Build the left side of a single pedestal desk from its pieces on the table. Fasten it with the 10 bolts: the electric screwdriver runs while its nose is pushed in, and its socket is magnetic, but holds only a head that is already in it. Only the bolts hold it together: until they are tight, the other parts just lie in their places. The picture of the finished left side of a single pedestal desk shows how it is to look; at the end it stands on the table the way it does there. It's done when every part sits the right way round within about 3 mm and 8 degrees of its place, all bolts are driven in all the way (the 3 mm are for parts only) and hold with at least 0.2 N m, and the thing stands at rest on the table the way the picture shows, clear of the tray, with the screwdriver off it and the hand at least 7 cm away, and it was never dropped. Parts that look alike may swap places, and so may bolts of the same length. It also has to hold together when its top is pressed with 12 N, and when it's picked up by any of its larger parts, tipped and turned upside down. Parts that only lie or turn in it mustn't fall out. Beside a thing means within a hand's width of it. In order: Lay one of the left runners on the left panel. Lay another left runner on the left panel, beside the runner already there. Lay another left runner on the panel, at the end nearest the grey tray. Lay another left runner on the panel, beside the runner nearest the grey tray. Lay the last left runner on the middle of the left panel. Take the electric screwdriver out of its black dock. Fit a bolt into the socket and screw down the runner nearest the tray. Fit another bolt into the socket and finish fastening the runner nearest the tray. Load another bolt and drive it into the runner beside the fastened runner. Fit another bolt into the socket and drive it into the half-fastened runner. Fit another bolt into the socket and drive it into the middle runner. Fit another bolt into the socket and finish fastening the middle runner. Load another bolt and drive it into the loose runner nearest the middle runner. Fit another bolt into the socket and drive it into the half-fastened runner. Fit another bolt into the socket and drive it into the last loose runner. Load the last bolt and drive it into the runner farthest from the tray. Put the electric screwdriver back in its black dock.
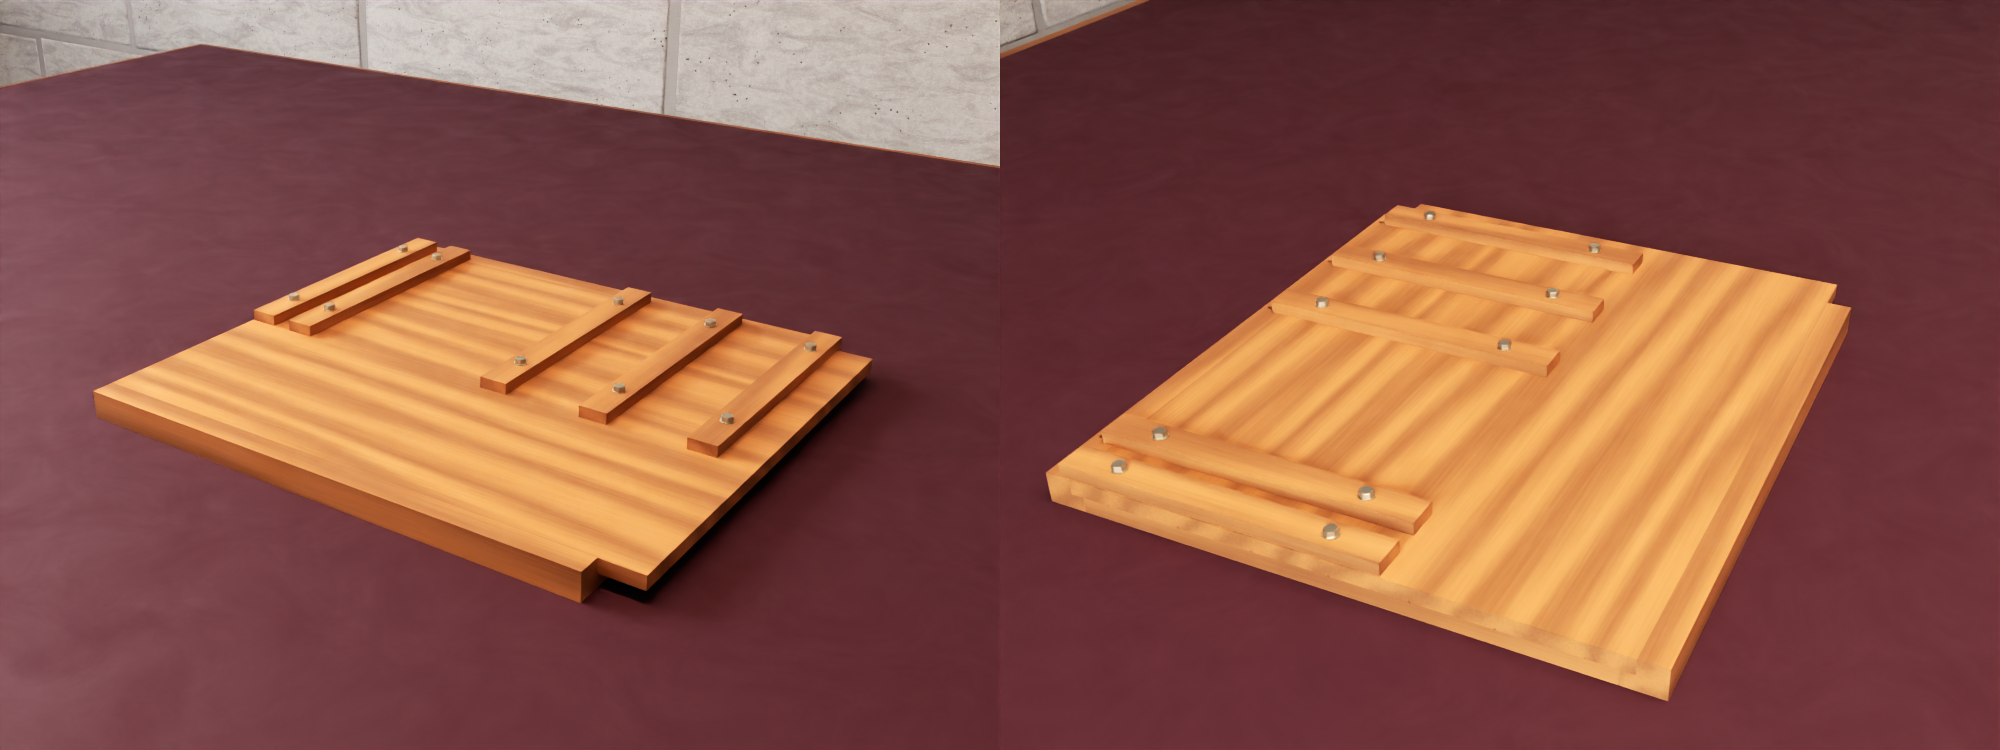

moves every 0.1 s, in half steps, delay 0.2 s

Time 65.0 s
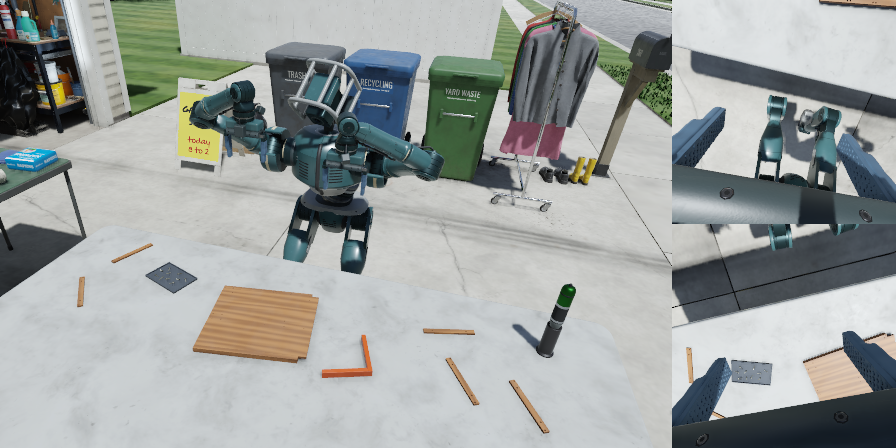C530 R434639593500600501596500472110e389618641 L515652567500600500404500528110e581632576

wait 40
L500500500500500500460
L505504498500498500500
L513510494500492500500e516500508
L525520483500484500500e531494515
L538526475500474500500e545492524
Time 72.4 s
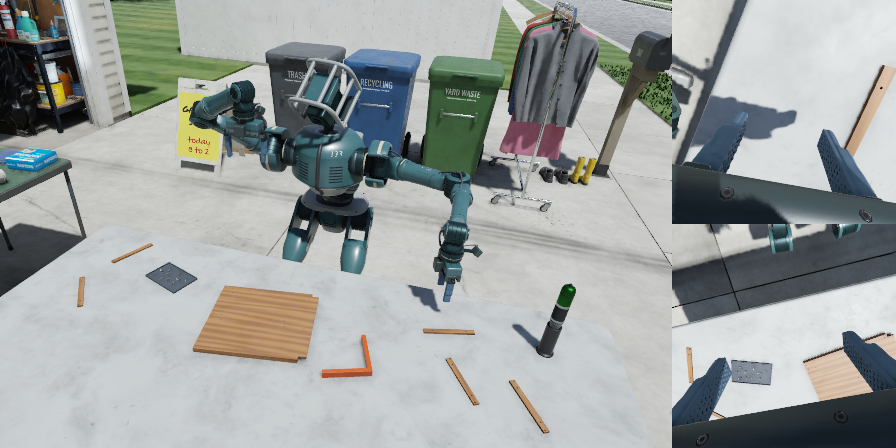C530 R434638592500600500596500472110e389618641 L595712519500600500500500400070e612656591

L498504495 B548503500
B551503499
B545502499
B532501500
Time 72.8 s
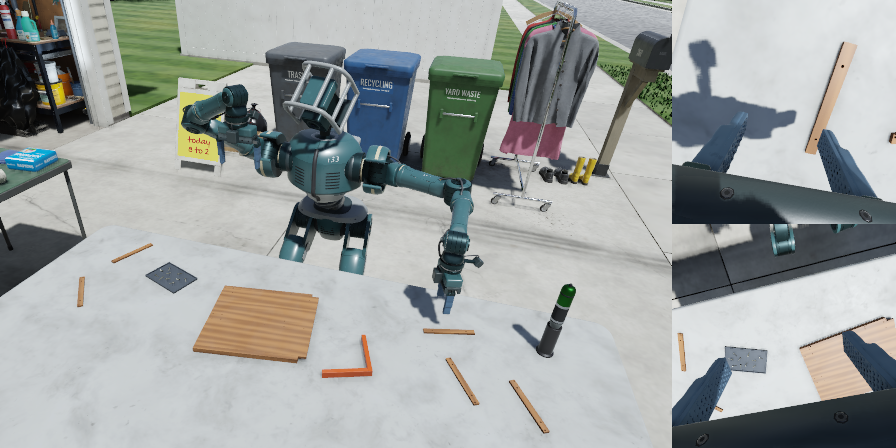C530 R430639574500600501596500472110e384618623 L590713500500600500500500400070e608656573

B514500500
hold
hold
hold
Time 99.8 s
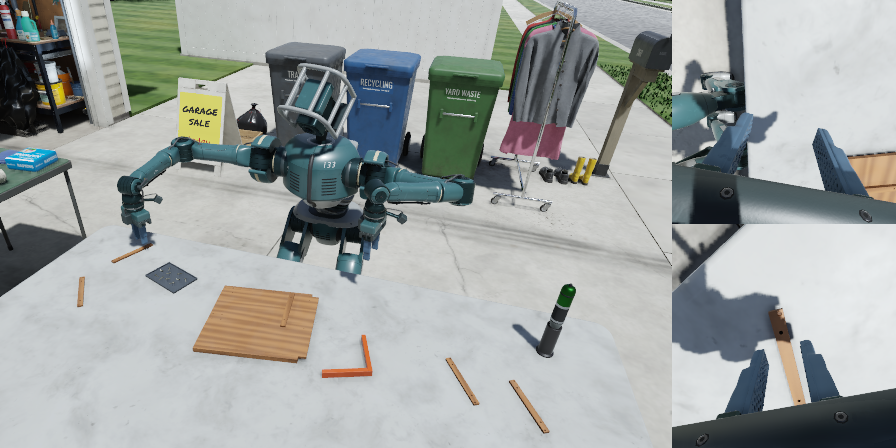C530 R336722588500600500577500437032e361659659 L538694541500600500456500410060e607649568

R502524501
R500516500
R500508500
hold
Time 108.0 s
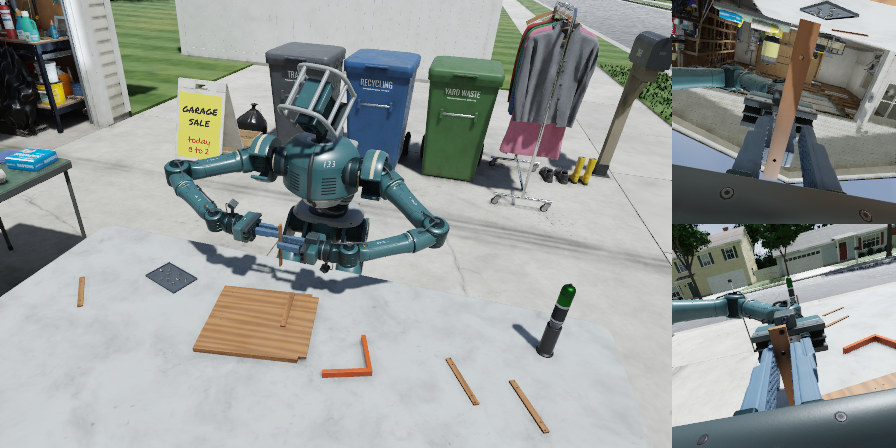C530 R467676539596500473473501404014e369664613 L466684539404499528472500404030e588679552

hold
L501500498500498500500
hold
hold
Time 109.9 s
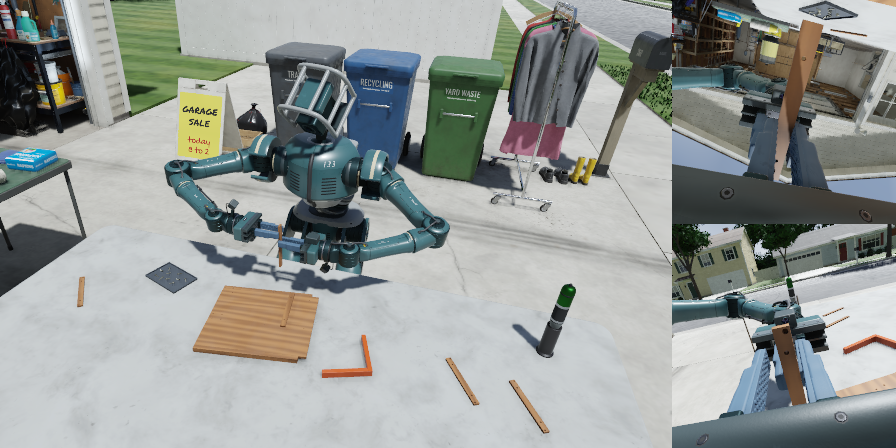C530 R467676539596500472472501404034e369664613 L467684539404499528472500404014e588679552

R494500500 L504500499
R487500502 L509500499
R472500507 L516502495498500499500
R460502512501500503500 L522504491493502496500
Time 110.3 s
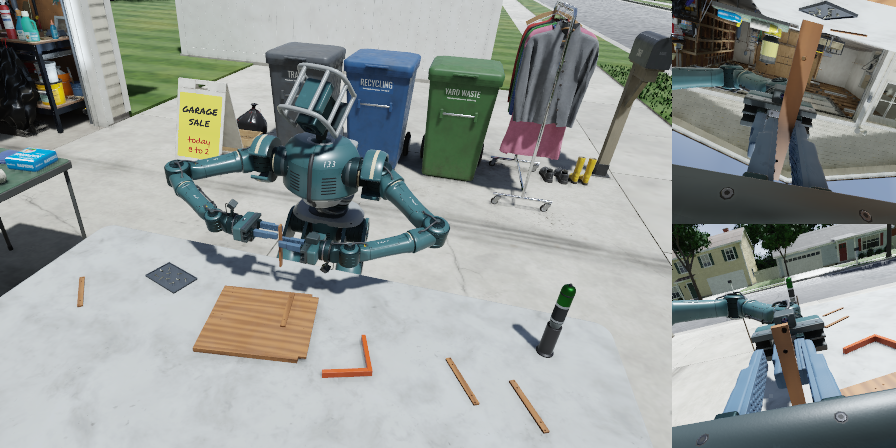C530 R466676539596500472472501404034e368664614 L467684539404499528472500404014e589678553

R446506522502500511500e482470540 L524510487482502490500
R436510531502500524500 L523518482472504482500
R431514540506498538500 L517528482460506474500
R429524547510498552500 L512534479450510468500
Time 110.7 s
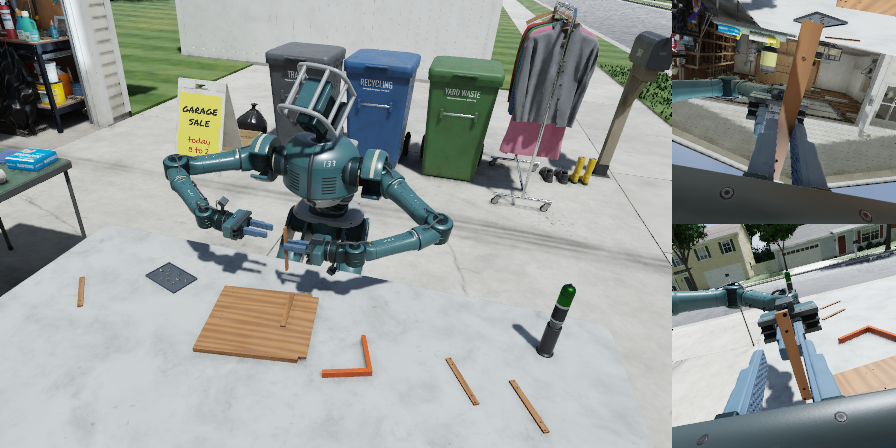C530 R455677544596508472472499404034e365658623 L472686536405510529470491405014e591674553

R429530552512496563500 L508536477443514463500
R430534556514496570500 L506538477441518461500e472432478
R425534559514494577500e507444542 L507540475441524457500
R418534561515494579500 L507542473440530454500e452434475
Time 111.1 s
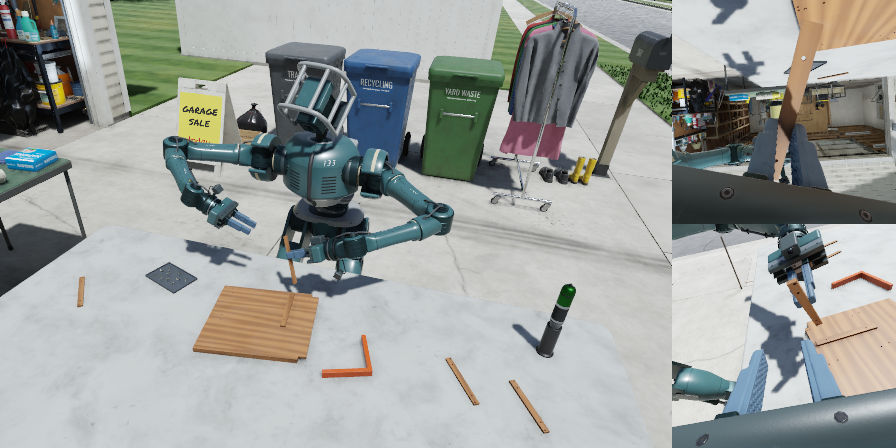C530 R440683555584550477475496403034e363645635 L474694531414544527456464418014e588662550

R413534561519494580500e507484523 L509544474444534453500
R415522562518492578500 L510534472448538455500e437442481
R421520558518492572500 L511536474454540455500
R427516553518492565500e505480498 L509532474459542454500
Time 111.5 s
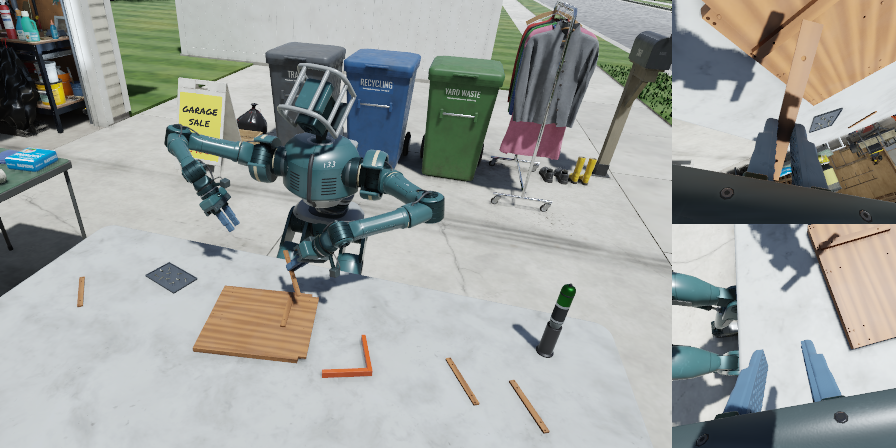C530 R422689568544589488483495402034e364640641 L476702525441579519425456450014e576650545

R440512545515494554500 L511534474465544454500
R456510536511494542500 L511532474469546454500
R473506523508496526500 L510528476474542457500
R486504510504498514500 L507520479479536463500
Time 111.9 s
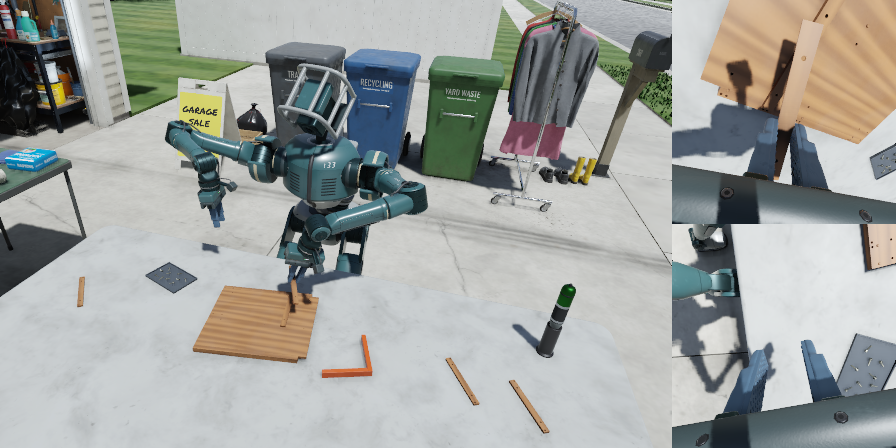C530 R409692577507600498488499401034e365636641 L479709519477597509403478489014e560643542

L505514485486526472500
L503510491493516483500
L501506496497508490500
hold
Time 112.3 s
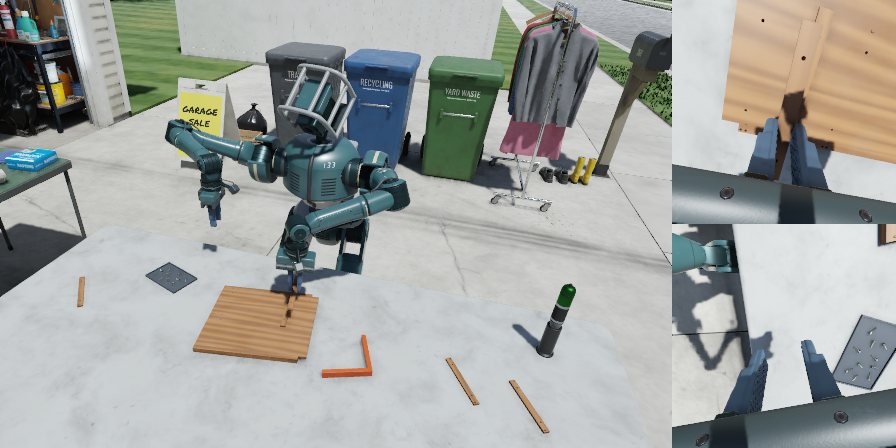C530 R407692579501600500489500401034e365636641 L480712516499600501401499510014e549641541

L500500500
hold
hold
hold
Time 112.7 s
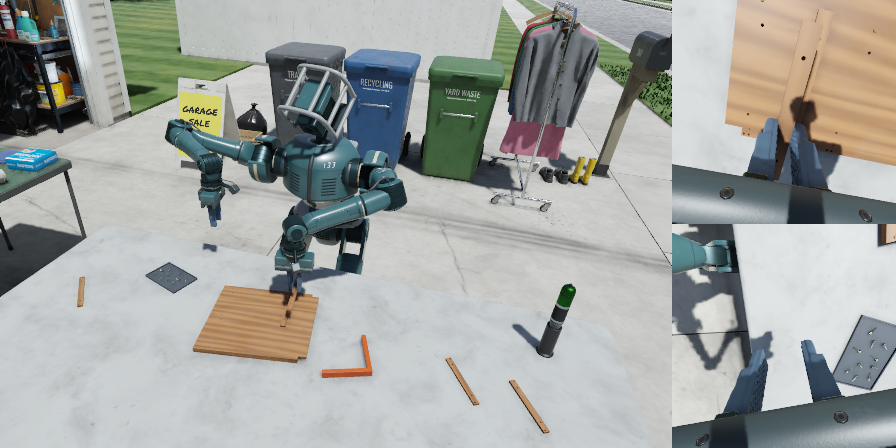C530 R407692579501600500489500401034e365636640 L480712516500600500401500511014e548641541

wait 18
L505504498
L513508494e508498501
L524516485
L533522478
L533526478
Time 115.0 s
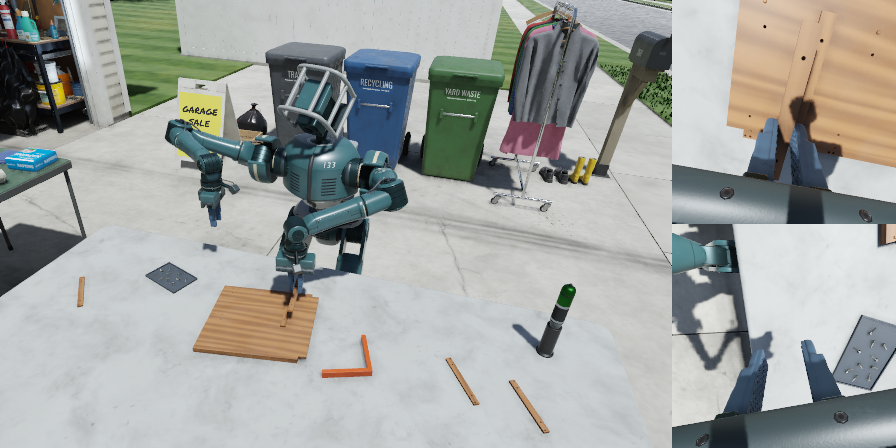C530 R407692579501600500489500401034e365636640 L482714515500600500401500511014e550641541

L531528479
L524526487
L516524491
L508518496
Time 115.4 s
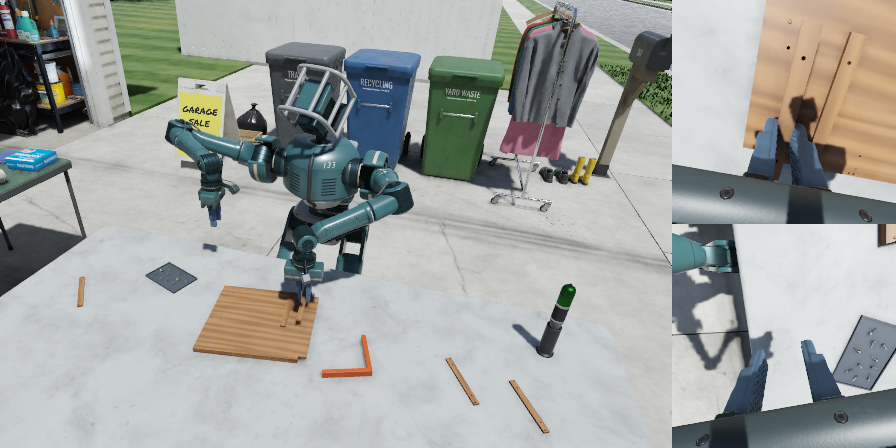C530 R407692579501600500489500401034e365636640 L488719510500600500401500511014e554645541

L503510499
L500504500
hold
hold
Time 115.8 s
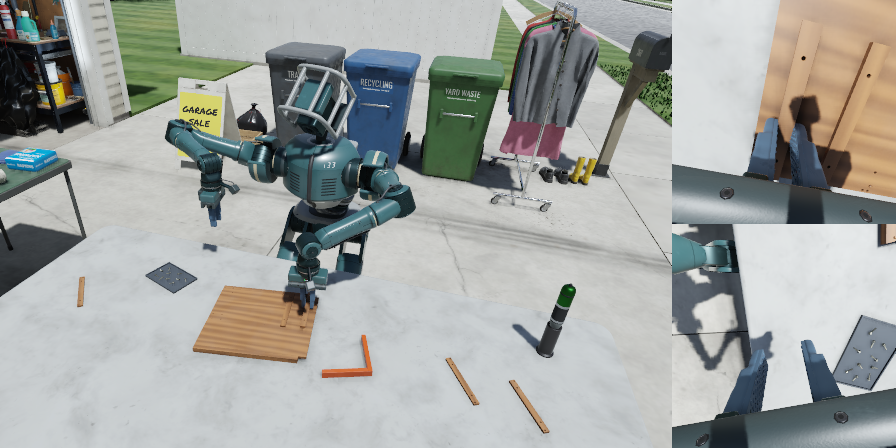C530 R407692579501600500489500401034e365636640 L490722509500600500401500511014e555646540

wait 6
L500504500
L500508500
L502508501
L502506501
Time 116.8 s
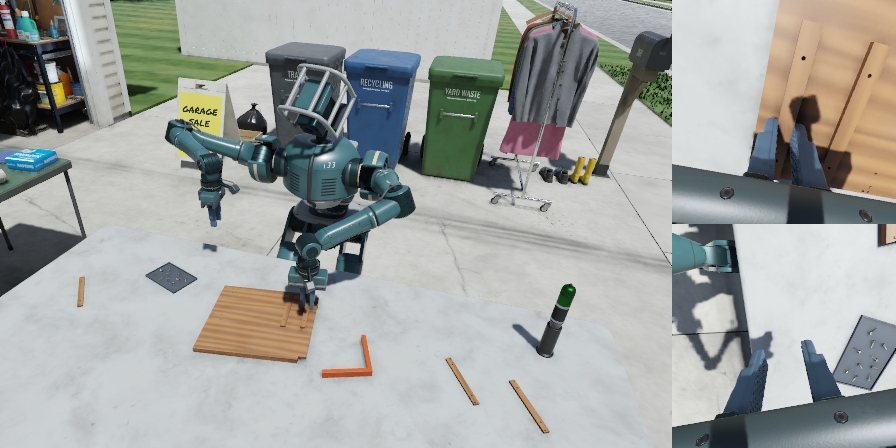C530 R407692579501600500489500401034e365636640 L490723509500600500401500511014e554646540

hold
L497502501
L496502501500500500500
L496504499
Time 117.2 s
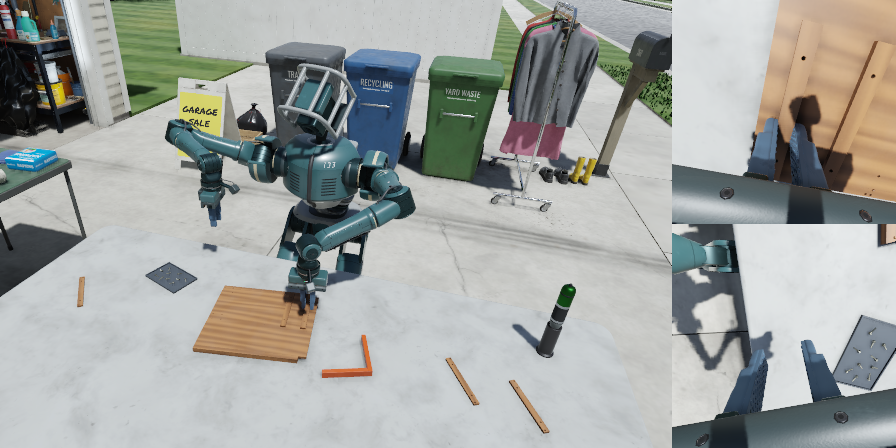C530 R407692579501600500489500401034e365636640 L490724509500600500401500511014e554647540

L499504496
R500500500 L502504494
L503504497
L502506501
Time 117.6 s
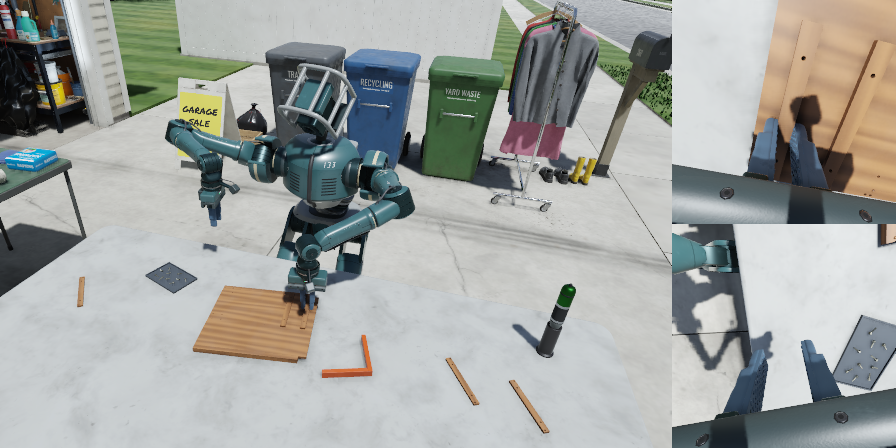C530 R407692579501600500489500401034e365636640 L490724509500600500401500511014e554647540

L500508500
hold
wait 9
L498506499500500500515
L498506499500500500508
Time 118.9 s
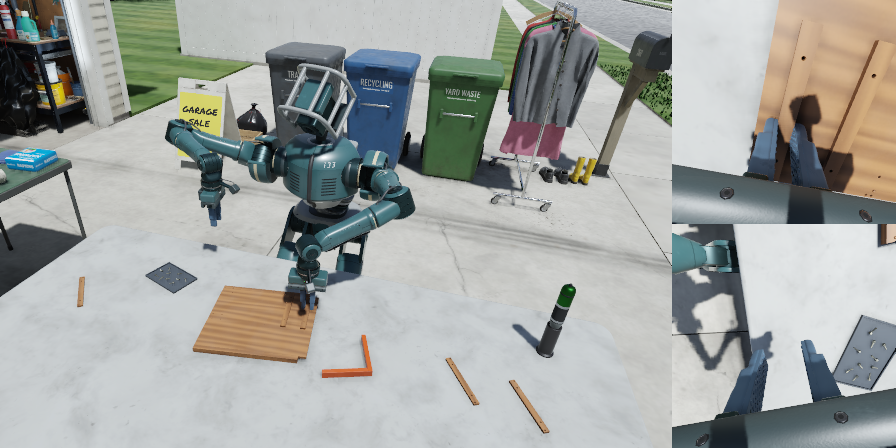C530 R407692579501600500489500401034e365636641 L490724509500600500401500511014e554647540

hold
hold
L500498500
L500490500
L500478500
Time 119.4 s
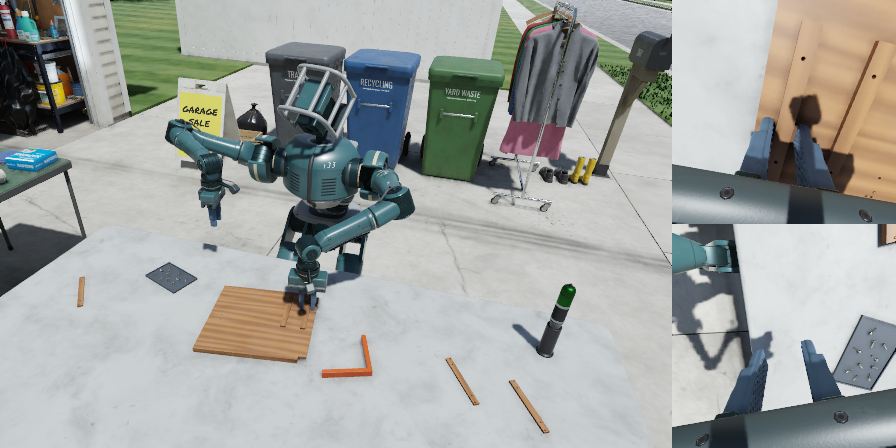C530 R407692579501600500489500401034e365636641 L490725509500600500401500511022e554647540

L502468501
L501462498
L499460497e502474507
L500462500500500500538
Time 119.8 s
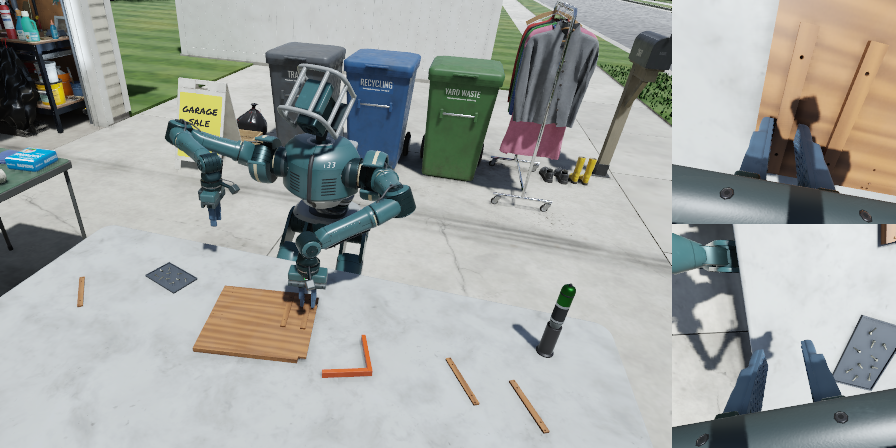C530 R407692579501600500489500401034e365636640 L490720509500600500401500512022e555644541

L499468502
L500478500
hold
L500498500
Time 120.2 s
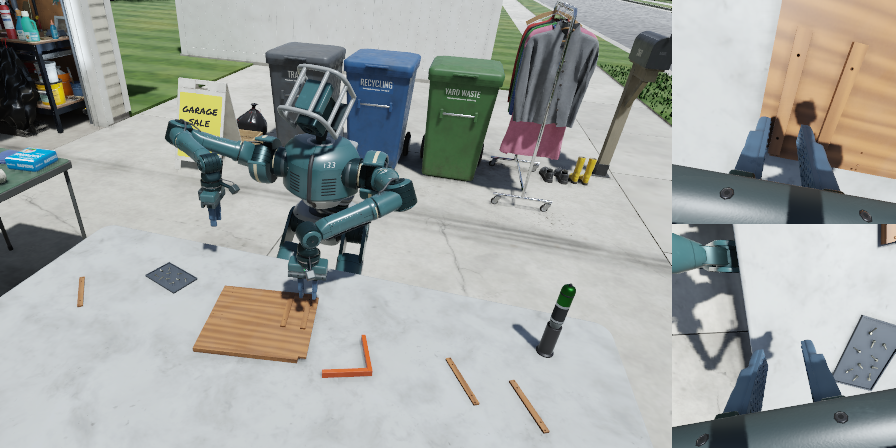C530 R407692579501600500489500401034e365636641 L490712510500600500401500512036e555640542

hold
hold
hold
hold
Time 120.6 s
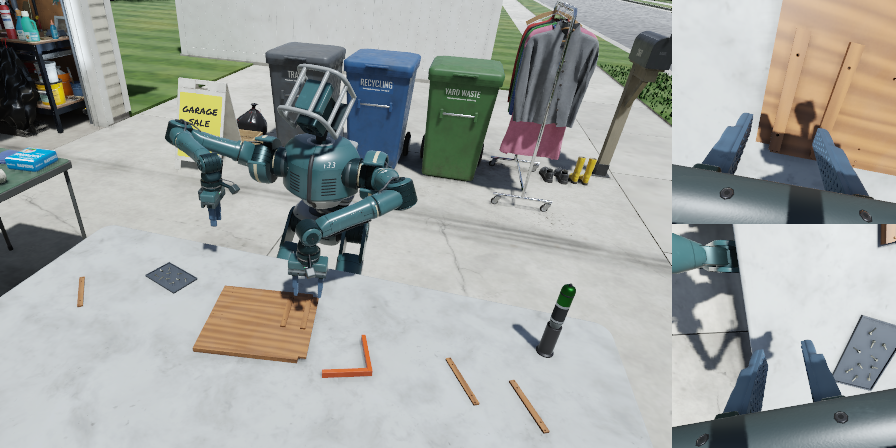C530 R407692579501600500489500401034e365636641 L490711509500600500401500512060e556640542

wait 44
L503500499500500500510
L509500499500498500500
L520500496
L538500494500496500500
L556502492500494500500
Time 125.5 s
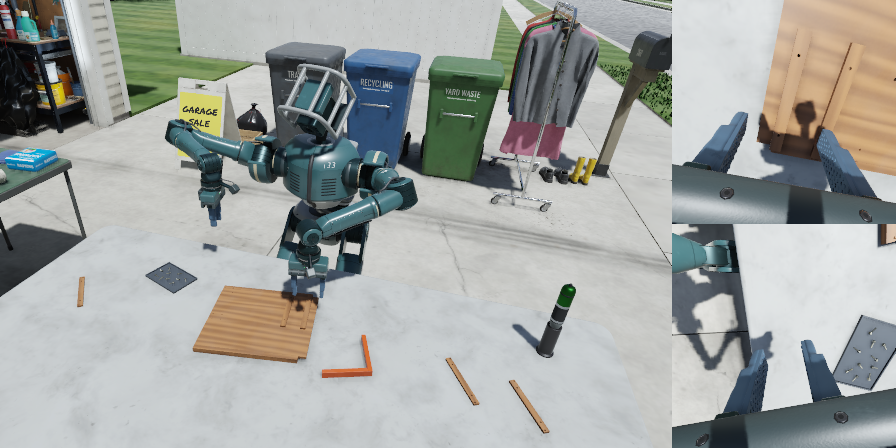C530 R407692579501600500489500401034e365636641 L491711509500600500401500511070e557640542

L575502490500492500500
L589502488500492500500
L594500486500490500500e571500522
L593502481500490500500
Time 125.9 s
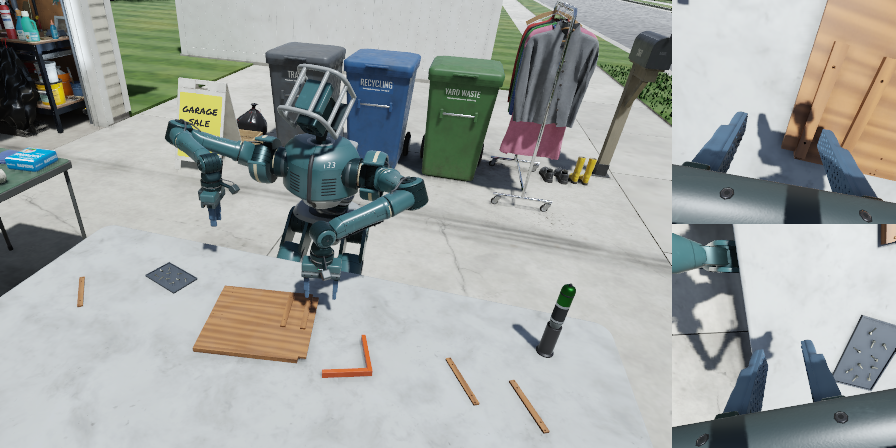C530 R407692579501600500489500401034e365636641 L504712507500600500400500506070e570641545

L599502481500490500500
L603500483501488498500
L603500484501488498500e559506531
L599502483500490500500
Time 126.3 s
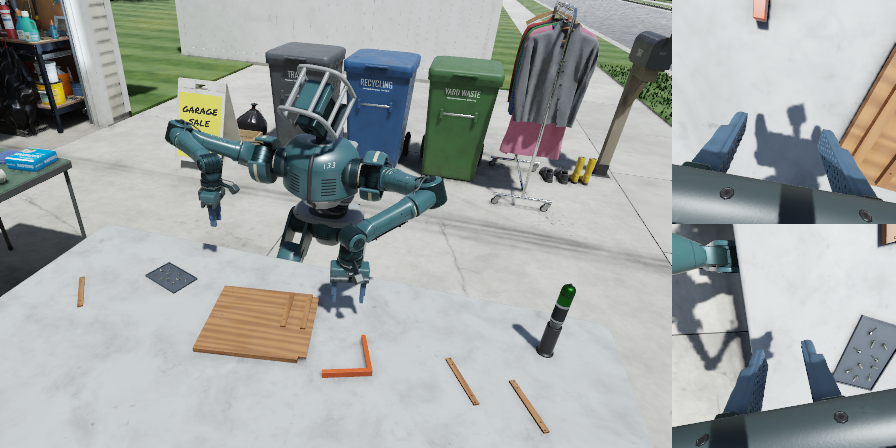C530 R407692579501600500489500401034e365636641 L525712504500600500400500499070e585642550

L596500484500490500500
L598500485501490498500
L603502484501490498500
L607504484500490500500e540510533
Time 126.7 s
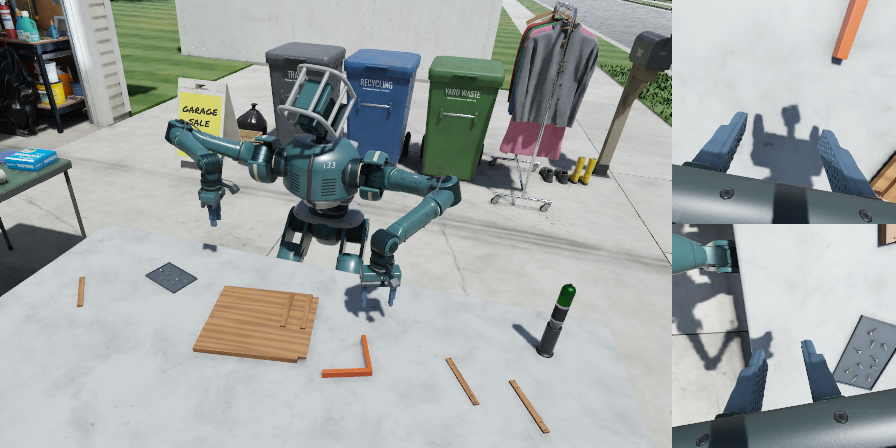C530 R407692579501600500489500401034e365636641 L547712501500600500400500491070e596645557

L601504484500490500500
L592502483500490500500
L588502484501490498500
L586500485501490498500
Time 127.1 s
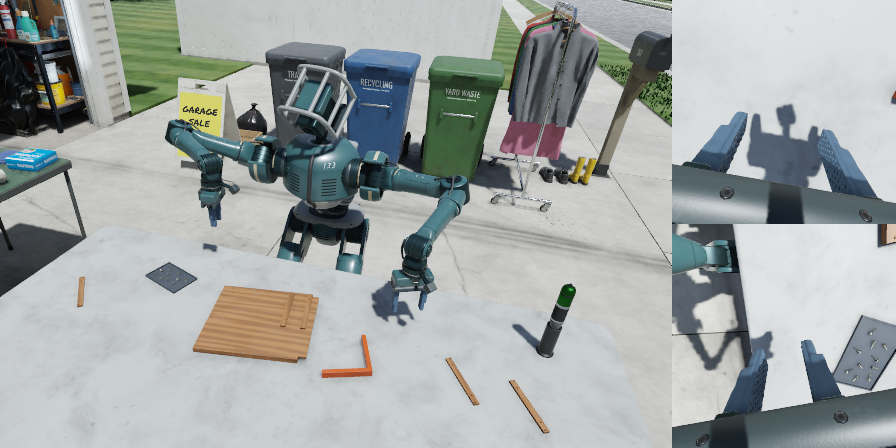C530 R407692579501600500489500401034e365636641 L569713497500600500401500483070e604648564

L573498485500492500500
L561496487498494499500
L541498491498496499500
L525500496500496500500
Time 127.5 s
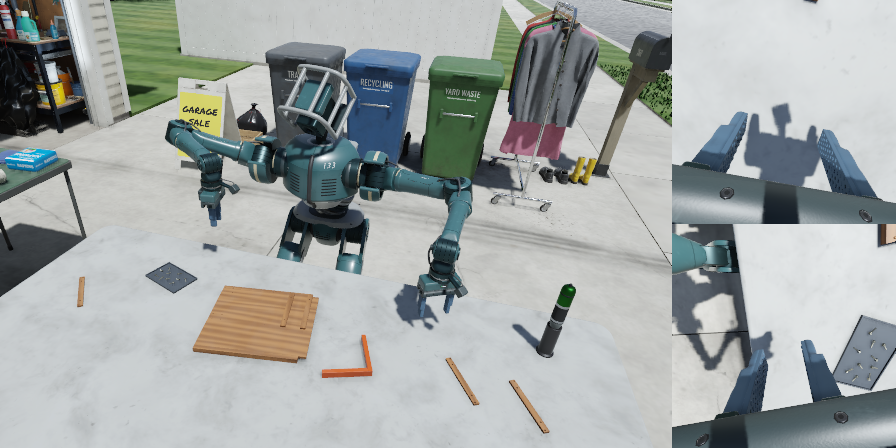C530 R407692579501600500489500401034e365636641 L586713494499600501403500477070e606650566

L511500498
L504500499
hold
hold
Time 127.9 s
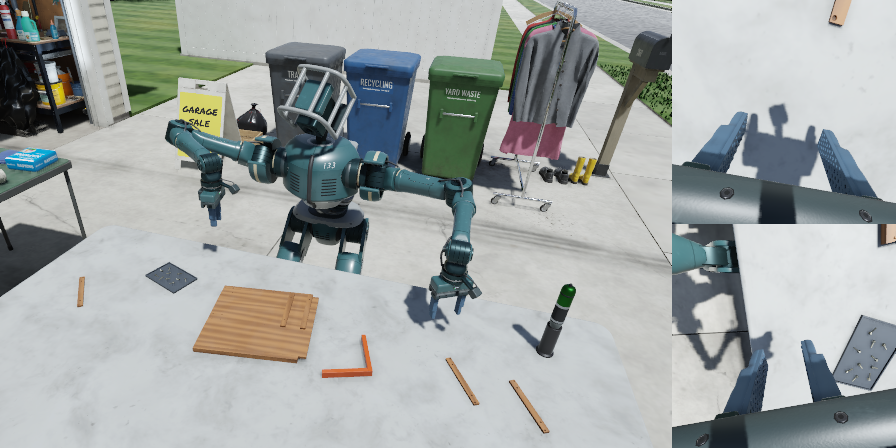C530 R407692579501600500489500401034e365636641 L590712493500600500403500475070e606650566

hold
B502501500
B511504500
B526509500
B540513501
B550516501
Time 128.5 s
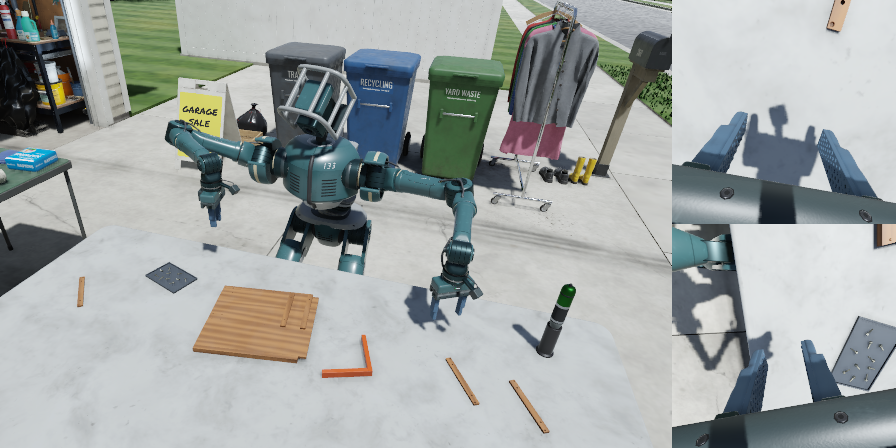C530 R408692574501600500489500401034e365636635 L591712488500600500403500475070e607650561

B554518501
B553518500
B547516500
B535512500
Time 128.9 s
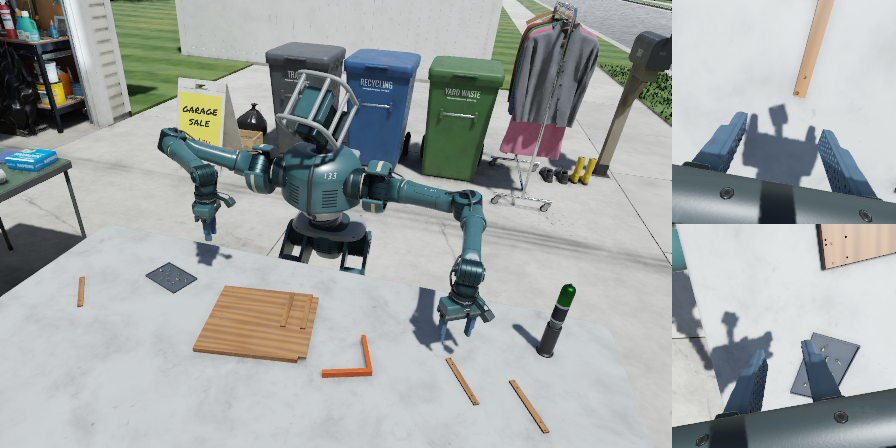C530 R409692550501600500489500401034e366636612 L592712465500600500403500475070e608650538

B521507500
hold
hold
hold
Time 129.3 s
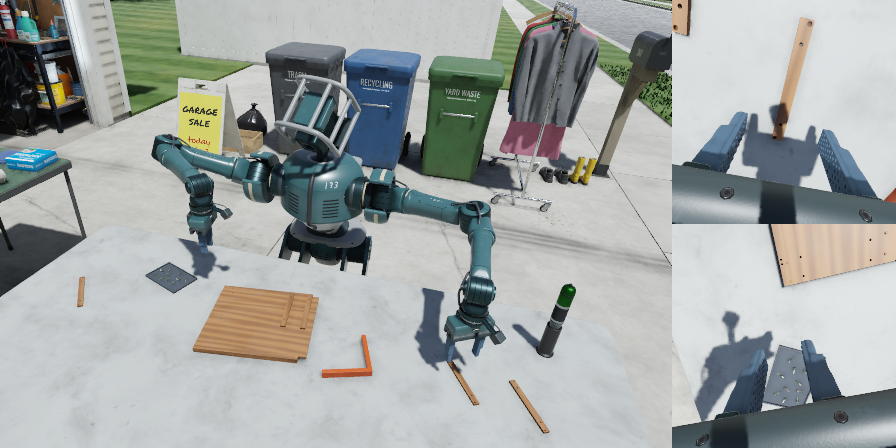C530 R409692539501600500489500401034e367636600 L592713453500600501403500475070e608650527

hold
hold
hold
hold
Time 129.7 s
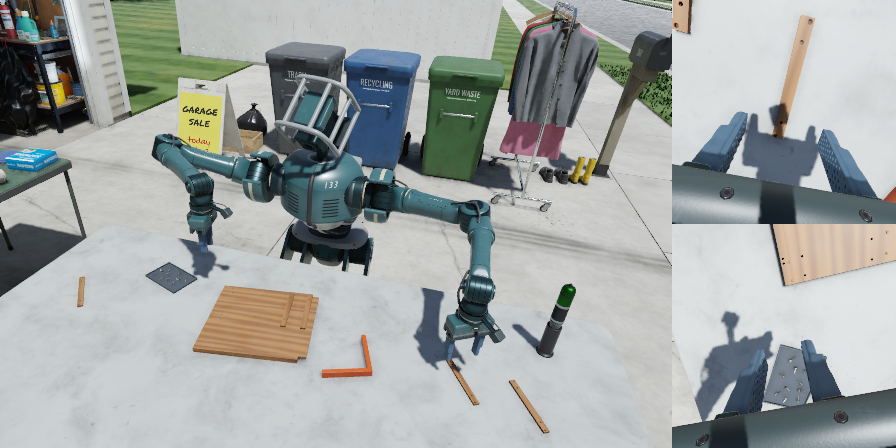C530 R409692540501600500489500401034e367636601 L592712454500600500403500475070e608650528

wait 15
L499502502500500500462
L499510504
L497520508
L495532513
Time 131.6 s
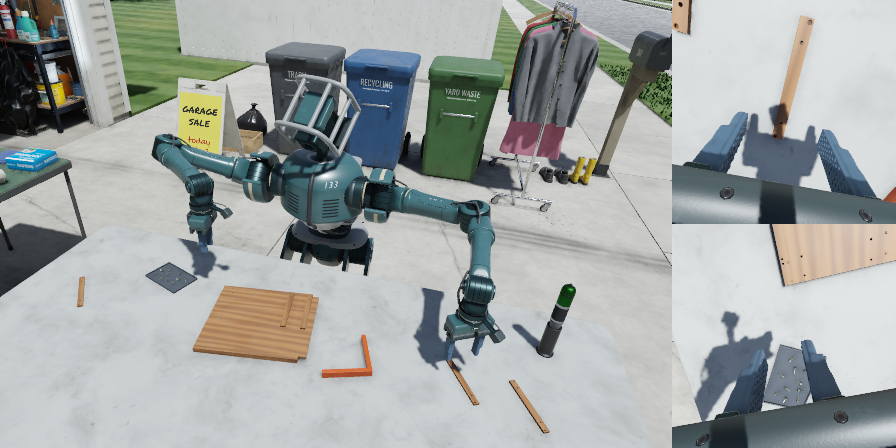C530 R409692539501600500489500401034e367636601 L592713454500600500403500475060e609650528

L494540517
L495544515
L496542511
L498534506
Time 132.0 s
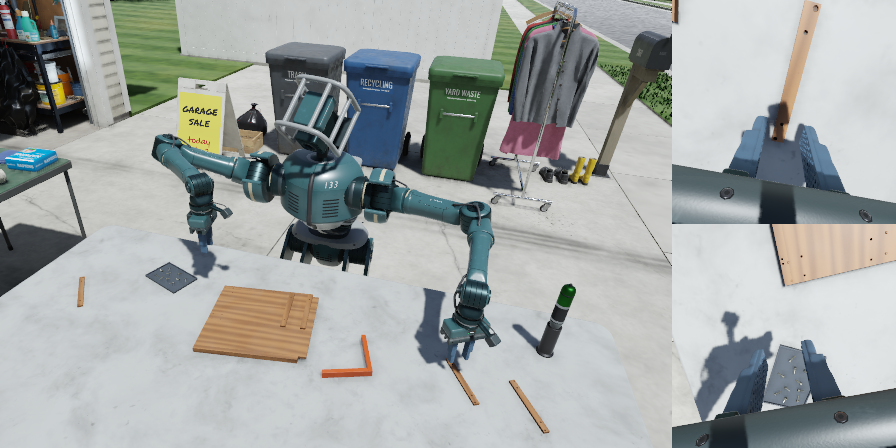C530 R409692539501600500489500401034e367636601 L591720457500600500403500475032e610653529

L499524502e502514501
L500516500
L502510501
hold
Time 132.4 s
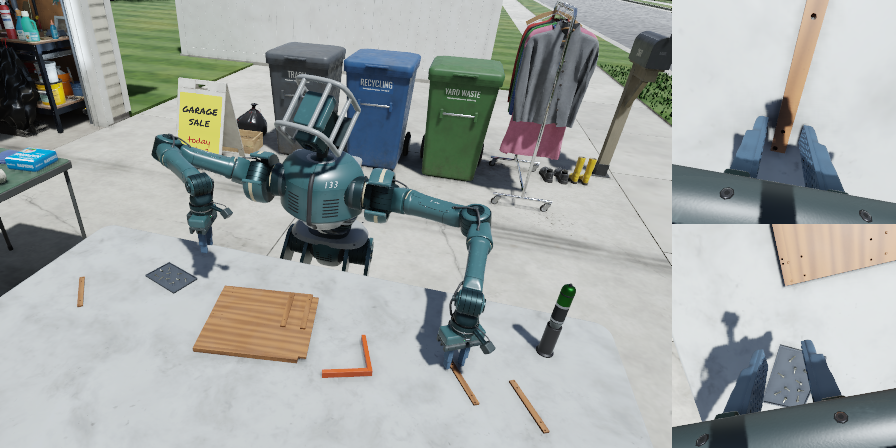C530 R409692539501600500489500401034e367636601 L591727458500600500403500475032e611655529

hold
L498500499500500500468
hold
hold
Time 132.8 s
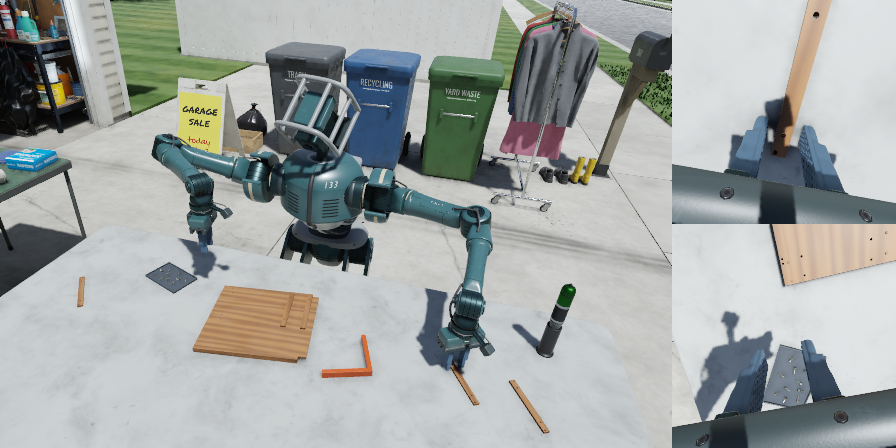C530 R409692539501600500489500401034e367636601 L591727458500600500403500475030e611655529

hold
hold
hold
hold
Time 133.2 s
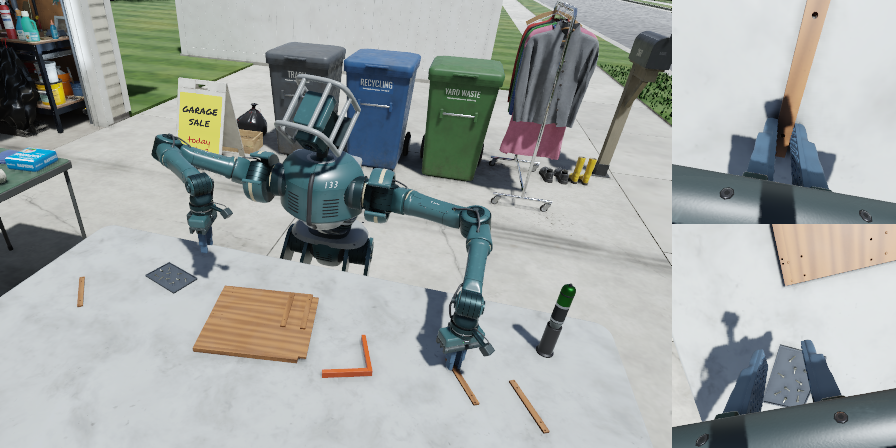C530 R409692539501600500489500401034e367636601 L591727458500600500403500475014e610655529

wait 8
R503500499499500497506 L502498501
R510500495499502491500 L501492503
R522498491496502482500 L499482502
R537494485491504470500 L497470501
R550492477488504456500 L490460505501498503500
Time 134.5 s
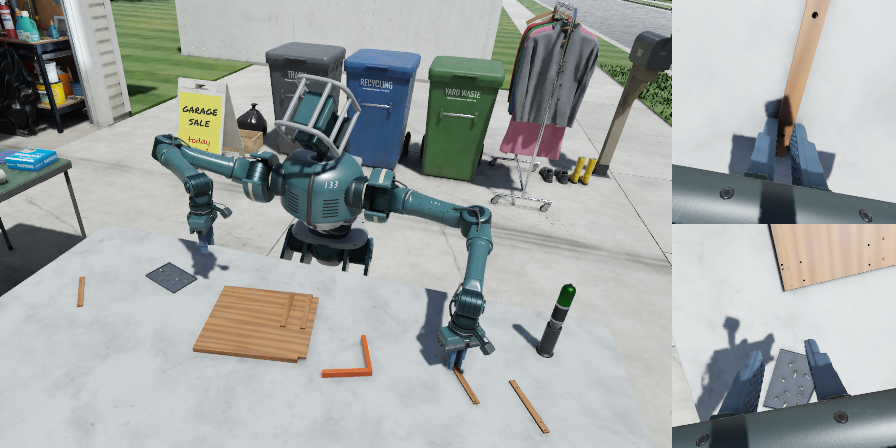C530 R412692538507600499488499401040e366637602 L591726459500600500403500475014e611655530

R564490473486506442500 L475454512503494510500
R574486468483508433500 L455452521507488517500
R577482467482508428500 L435456529509484522500
R577480467485506427500e494534511 L419464538512480527500
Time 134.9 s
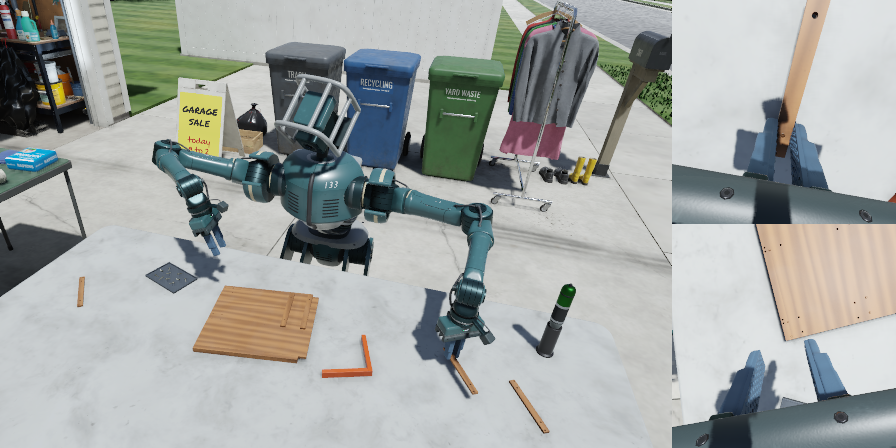C530 R425690533545588488483495402040e364644605 L586716461493600502405494470014e612654531

R576478465485506425500 L409470545514478532500e509498511
R574476464485506425500 L403472549517476536500
R571474465485504425500 L397470547519476536500
R566476468486504430500 L398472545522478535500
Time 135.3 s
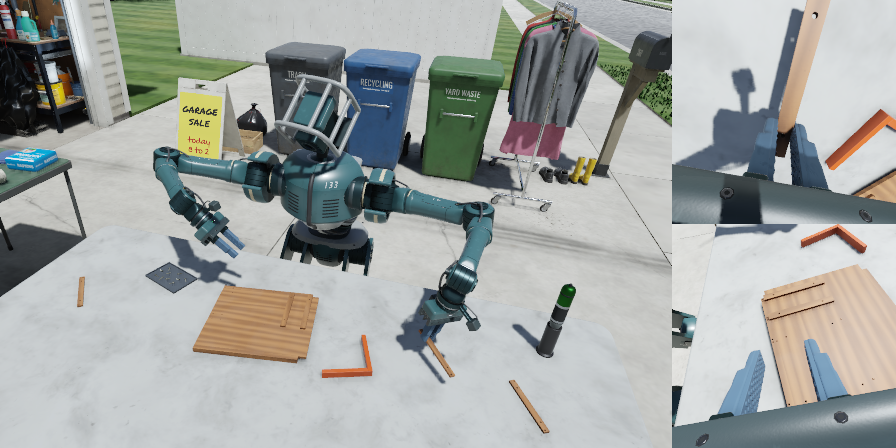C530 R441685526583551477476496403040e363650605 L567709470470595509414477454014e614653534

R557478471489504439500 L400470544522478533500
R545484479491502452500 L399468548522478533500
R529488484493502466500 L397466547524480534500
R516492491497502478500 L397466547526480534500e498498499
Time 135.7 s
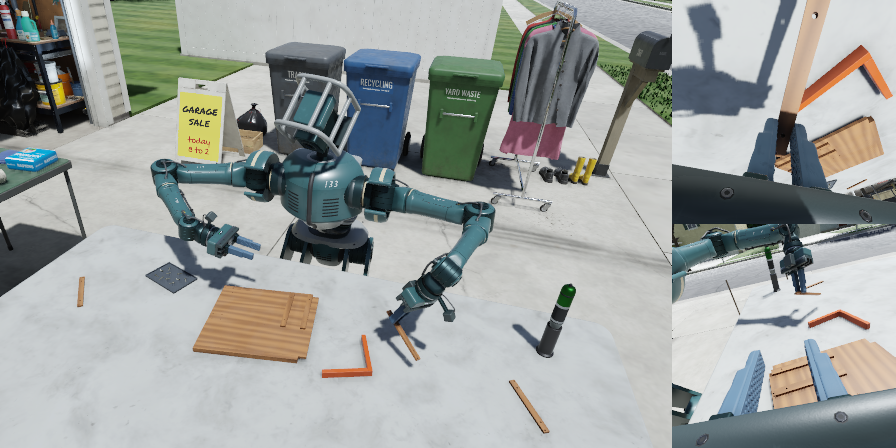C530 R453681520596509473473500404040e363660597 L545703480447583516430467437014e615655535

R508496496 L398464545529482533500
R504500499499500497500 L398462545529482533500
L397464547529484533500
L399466548531484532500
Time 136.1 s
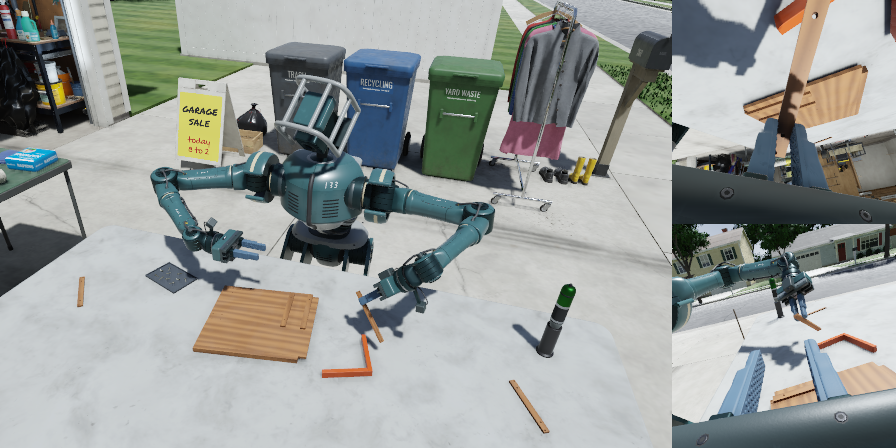C530 R456680518596499472472501404040e363664595 L523695490427564522447467422014e614655533

L400466546531486532500
L402464547531488532500e479504474
L402464545533490533500
L402464545534492531500
